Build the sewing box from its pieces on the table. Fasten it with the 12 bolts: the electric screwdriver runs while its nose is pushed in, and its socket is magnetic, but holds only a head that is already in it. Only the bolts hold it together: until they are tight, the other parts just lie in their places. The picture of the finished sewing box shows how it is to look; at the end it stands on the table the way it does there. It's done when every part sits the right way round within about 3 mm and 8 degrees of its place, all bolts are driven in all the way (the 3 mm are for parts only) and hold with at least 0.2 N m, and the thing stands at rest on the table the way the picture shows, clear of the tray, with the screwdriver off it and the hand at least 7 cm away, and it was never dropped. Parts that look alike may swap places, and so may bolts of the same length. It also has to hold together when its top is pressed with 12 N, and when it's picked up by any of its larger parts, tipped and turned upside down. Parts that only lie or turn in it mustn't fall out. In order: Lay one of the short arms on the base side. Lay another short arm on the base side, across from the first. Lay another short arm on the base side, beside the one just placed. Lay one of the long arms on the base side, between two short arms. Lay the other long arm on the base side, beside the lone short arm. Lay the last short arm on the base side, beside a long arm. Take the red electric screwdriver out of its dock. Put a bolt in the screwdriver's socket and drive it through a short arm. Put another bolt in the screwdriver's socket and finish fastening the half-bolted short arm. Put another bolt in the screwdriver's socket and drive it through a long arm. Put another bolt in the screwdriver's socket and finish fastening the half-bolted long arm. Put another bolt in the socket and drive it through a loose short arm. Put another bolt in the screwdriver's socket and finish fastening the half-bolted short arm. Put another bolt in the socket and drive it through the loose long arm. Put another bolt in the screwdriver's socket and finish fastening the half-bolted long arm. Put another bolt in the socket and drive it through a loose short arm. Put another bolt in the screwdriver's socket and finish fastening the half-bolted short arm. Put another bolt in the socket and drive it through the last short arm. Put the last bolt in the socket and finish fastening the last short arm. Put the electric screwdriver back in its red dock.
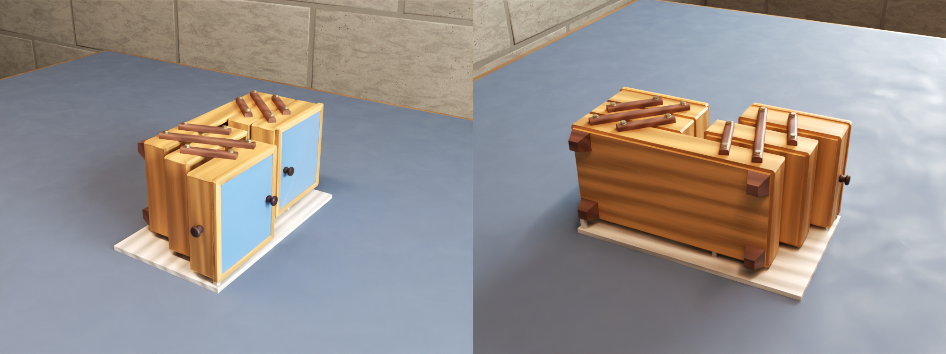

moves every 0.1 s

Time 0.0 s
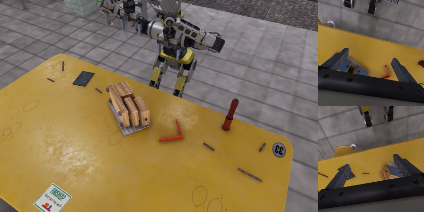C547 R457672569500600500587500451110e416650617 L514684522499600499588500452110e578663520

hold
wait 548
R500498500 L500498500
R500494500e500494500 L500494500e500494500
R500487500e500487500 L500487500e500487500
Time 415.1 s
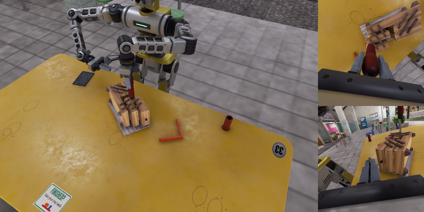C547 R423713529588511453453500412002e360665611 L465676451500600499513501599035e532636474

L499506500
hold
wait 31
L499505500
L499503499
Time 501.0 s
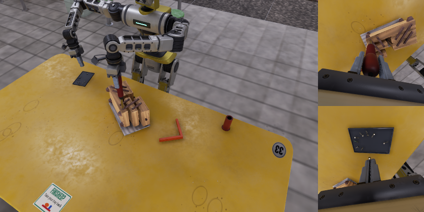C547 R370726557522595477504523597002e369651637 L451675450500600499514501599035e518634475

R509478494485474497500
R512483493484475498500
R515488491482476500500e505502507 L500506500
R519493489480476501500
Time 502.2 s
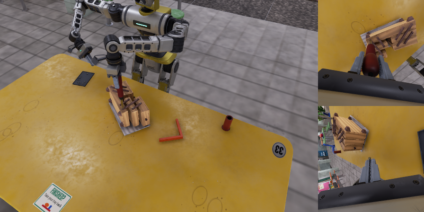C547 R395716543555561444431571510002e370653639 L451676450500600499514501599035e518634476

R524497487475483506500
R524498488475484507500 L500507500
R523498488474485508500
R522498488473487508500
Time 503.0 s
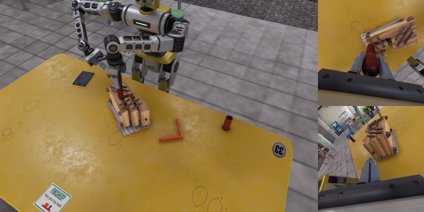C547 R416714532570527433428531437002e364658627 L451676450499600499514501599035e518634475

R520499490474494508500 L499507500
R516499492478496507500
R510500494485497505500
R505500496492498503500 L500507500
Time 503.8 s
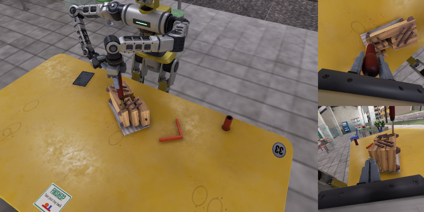C547 R423713529573512432432500427002e362663619 L452676450499600499514501599035e518633475

hold
hold
hold
hold
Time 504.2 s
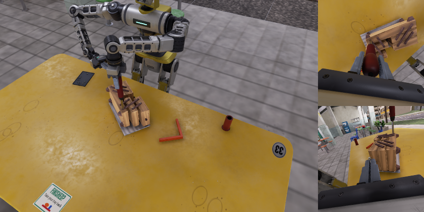C547 R423713529573512432432500427002e362663619 L451676450499600499514501599035e518633475

hold
hold
hold
hold
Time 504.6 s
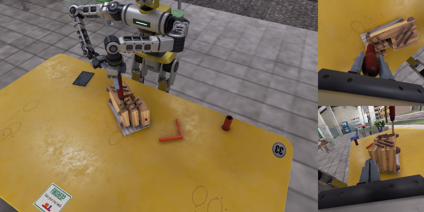C547 R423713529573512432432500427002e362663619 L452676450499600499513501599035e518633475

hold
hold
hold
hold
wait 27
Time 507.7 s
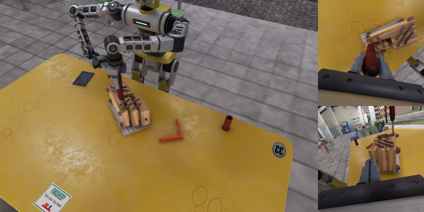C547 R423713529573512432432501427002e362663619 L451676450499600499514501599035e518633475

hold
hold
hold
hold
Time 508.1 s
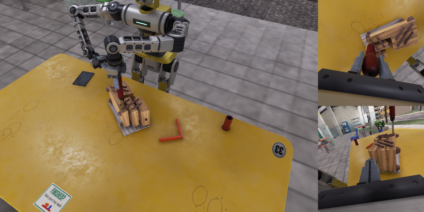C547 R423713529573512432432501427002e362663619 L451676450499600499514501599035e518633475

hold
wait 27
L499504500
L499503500
L500500500
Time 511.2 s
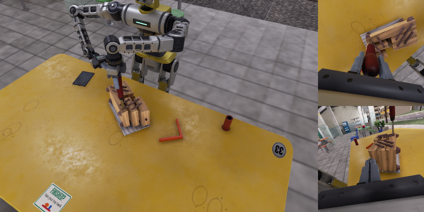C547 R423713529573512432432501427002e362663619 L451676450500600499514501599035e518633475

L500497500
L500493500
L500488501
L498482506
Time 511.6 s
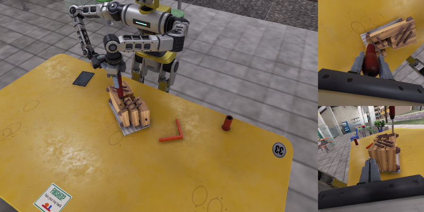C547 R423713528573512432432501427002e362663619 L451674450499600500514500599035e518632476

L496482512
L493484522
L490486532
L486489540
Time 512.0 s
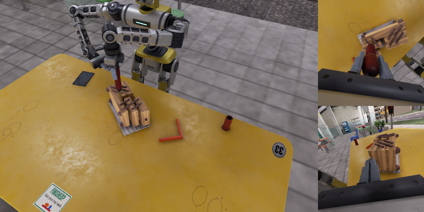C547 R423713528573512432432501427002e362663619 L449667459499600499514501599035e517629477

L483491545
L482491547
L483491548
L483491547
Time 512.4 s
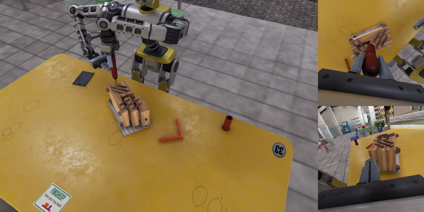C547 R423713529573512432432501427002e362663619 L441664478499600499514501599035e512625479

L481489547
L482490547
L483491548
L483491547
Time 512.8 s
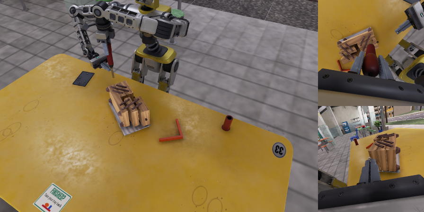C547 R423713529573512432432501427002e362663619 L434660498499600499514501599035e503621484

L483491547
L483491547
L484491546
L486494540
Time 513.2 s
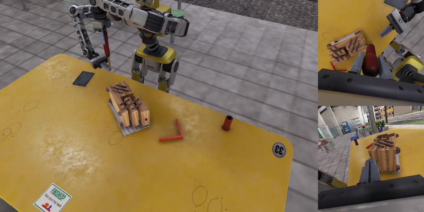C547 R423713529573512432432501427002e362663619 L426656519499600499514501599035e492617493

L488498533e485492517
L492501521
L497502510
L499502503
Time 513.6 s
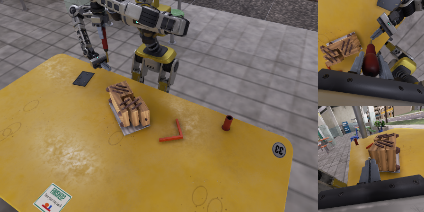C547 R423713529573512432432501427002e362663619 L423656529499600499514501599035e487615498

R500500500 L500500500500500501500
hold
hold
L500499500
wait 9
R500499500 L500498500
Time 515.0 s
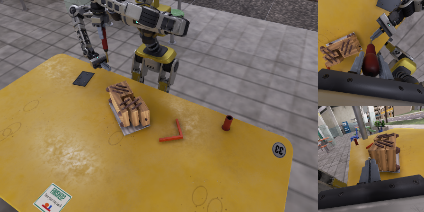C547 R423713529573512432432501427002e362663619 L423657529498600499514501599035e488615498

Re501504504 Le500503503
R500500500
Re501507505 L500500500e500507504
R500500500499500500500
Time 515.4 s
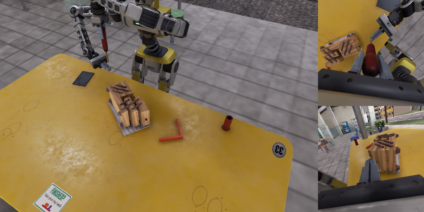C547 R423713529573512432432500427002e362664620 L423657529498600499514501599035e488617499

hold
hold
hold
hold
hold
